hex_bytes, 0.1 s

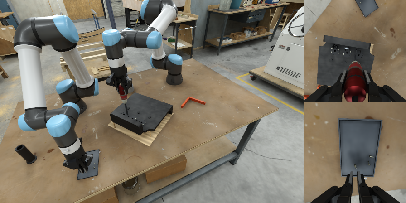R -358 673 358, 2 100 -9, 97 0 24, 9. L -185 456 677, 0 100 0, -93 0 38, 37. Camera 724, -3 63 78, 100 5 0

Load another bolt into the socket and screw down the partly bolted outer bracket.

800800800800800800E3E7FF8037E4800800800AEC
